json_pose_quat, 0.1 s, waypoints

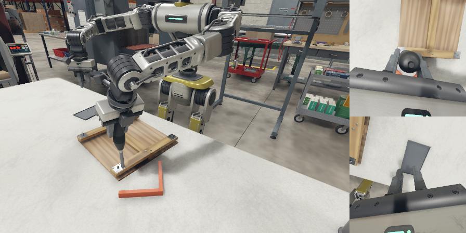R 410 -311 172, 0 0 -100, 58 -82 0, 24. L 580 134 180, -10 -40 -91, -97 25 0, 36. Base. Camera 857 521 481, -73 -49 -48, -58 82 4
{"right": {"position": [0.410, -0.311, 0.172], "rotation": [0.001, 0.953, 0.303, 0.000], "gripper": 0.024}, "left": {"position": [0.580, 0.134, 0.180], "rotation": [0.168, 0.597, -0.774, 0.129], "gripper": 0.036}, "base": [0.000, 0.000, 0.000]}

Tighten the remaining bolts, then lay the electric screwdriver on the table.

{"right": {"position": [0.410, -0.310, 0.172], "rotation": [-0.001, 0.954, 0.300, 0.002]}, "left": {"position": [0.580, 0.134, 0.179], "rotation": [0.169, 0.598, -0.773, 0.132], "gripper": 0.026}, "base": [-0.001, 0.000, 0.000]}
